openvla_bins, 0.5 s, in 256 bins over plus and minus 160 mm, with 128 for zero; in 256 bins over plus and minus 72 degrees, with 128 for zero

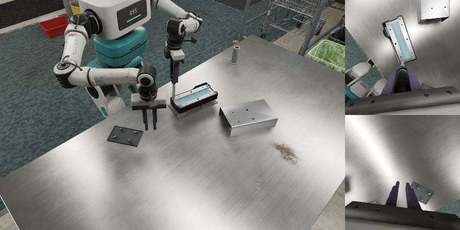R -91 47 1133, -1 71 70, -99 7 -8, 22. L 8 -178 1301, -1 71 70, 31 67 -67, 31. Base. Camera 1745, 1 -71 -70

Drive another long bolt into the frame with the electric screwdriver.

128 128 128 128 128 128 45 128 131 131 128 128 128 27 128 128 128
